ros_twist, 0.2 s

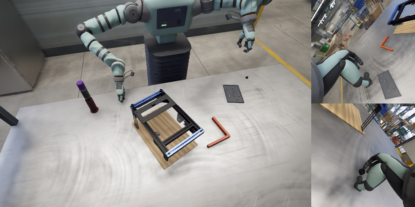R 423 -385 -2, 0 0 -100, 97 -26 0, 16, tips 14 19 91, 14 59 91, 6 36 62. L 520 242 302, 0 0 -100, -100 0 0, 16, tips 14 -19 91, 14 -59 92, 6 -37 62. Base. Camera 1114 -291 744, -63 10 -77, 20 98 -4

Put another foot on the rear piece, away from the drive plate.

right_twist: {linear: {x: 0.000, y: 0.000, z: 0.000}, angular: {x: 0.00, y: 0.00, z: 0.00}}
right_gripper: {position: 0.017}
right_thumb: {thumb_x: 0.000, thumb_y: 0.000, thumb_z: 0.000}
right_index: {index_x: -0.005, index_y: 0.006, index_z: 0.004}
right_middle: {middle_x: 0.000, middle_y: 0.000, middle_z: 0.000}
left_twist: {linear: {x: 0.000, y: 0.000, z: 0.000}, angular: {x: 0.00, y: 0.00, z: 0.00}}
left_gripper: {position: 0.016}
left_thumb: {thumb_x: 0.000, thumb_y: 0.000, thumb_z: 0.000}
left_index: {index_x: 0.000, index_y: 0.000, index_z: 0.000}
left_middle: {middle_x: 0.000, middle_y: 0.000, middle_z: 0.000}
cmd_vel: {linear: {x: 0.000, y: 0.000}, angular: {z: 0.00}}
